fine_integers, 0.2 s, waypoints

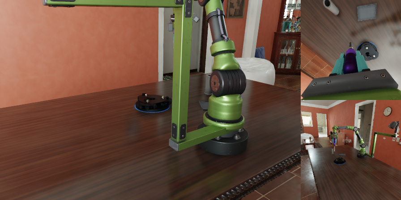R 453 -155 1032, 4 -4 -100, -87 50 -5, 32. Camera -494 604 1175, 80 -51 -33, -54 -84 0
45264,-15464,103225,-15634,27060,-803,3249

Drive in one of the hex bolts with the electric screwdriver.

47228,-5907,102470,-15657,27114,-307,0
